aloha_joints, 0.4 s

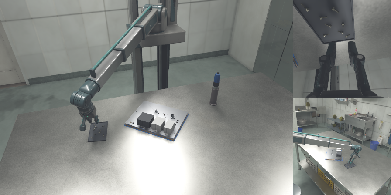R joints 36 81 252 251 -9 -105 -18, 721 -540 67, -42 11 -90, -32 -95 3, 24. Torso joints 690. Base. Camera 1682 -464 831, -80 19 -57, 25 97 -4
[0.636, 1.417, 0.252, 0.251, -0.161, -1.835, -0.310, 0.25, 0.690, 0.000, 0.000, 0.000]

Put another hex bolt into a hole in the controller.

[0.639, 1.386, 0.263, 0.262, -0.160, -1.847, -0.338, 0.25, 0.690, 0.000, 0.000, 0.000]
